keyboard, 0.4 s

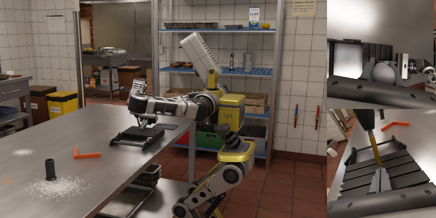R -136 598 1928, -40 47 -79, -89 0 45, 2. L -174 471 1873, -20 81 55, 52 -39 76, 34. Base. Camera 653, 0 24 97, 100 1 0

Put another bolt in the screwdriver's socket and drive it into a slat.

R> x2 L> d2 f7 w4 x10
